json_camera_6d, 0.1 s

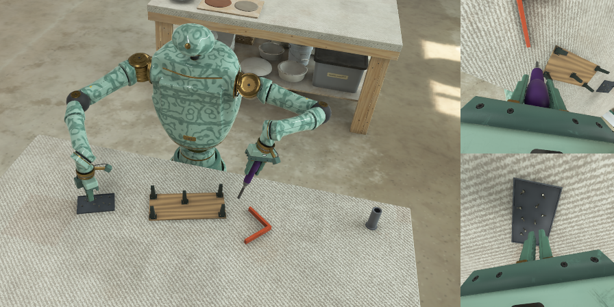R -557 172 1881, -7 76 64, 56 57 -61, 8. L 87 71 1878, -34 75 56, -90 -10 -42, 35. Base. Camera 1441, 7 -76 -65
{"right": {"position": [-0.557, 0.172, 1.881], "rotation": [0.828, -0.314, 0.465, 0.556, 0.566, -0.608], "gripper": 0.008}, "left": {"position": [0.087, 0.071, 1.878], "rotation": [0.258, 0.651, -0.714, -0.904, -0.097, -0.416], "gripper": 0.035}, "base": [0.000, 0.000, 0.000]}

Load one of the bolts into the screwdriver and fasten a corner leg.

{"right": {"position": [-0.558, 0.172, 1.880], "rotation": [0.827, -0.314, 0.467, 0.558, 0.565, -0.608], "gripper": 0.009}, "left": {"position": [0.031, 0.066, 1.867], "rotation": [0.160, 0.662, -0.732, -0.919, -0.172, -0.356], "gripper": 0.025}, "base": [0.000, 0.000, 0.000]}
